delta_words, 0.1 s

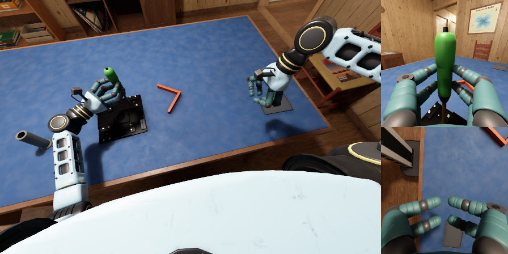R 225 418 311, -25 97 -8, -33 0 95, 9, tips 19 -13 109, 19 13 109, -19 13 109, -19 -13 109. L -287 440 395, 62 -3 78, 78 0 -62, 22, tips 19 20 130, 19 -19 130, -19 -19 130, -19 19 131. Base. Camera 1369, 0 90 44, 100 0 0

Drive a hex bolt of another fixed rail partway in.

R right 0 close 1t500500500i500499500m500500500r500500500 L down 7 tipaway 0 close 15t500473487i499538476m500541473r500458473 B500500500
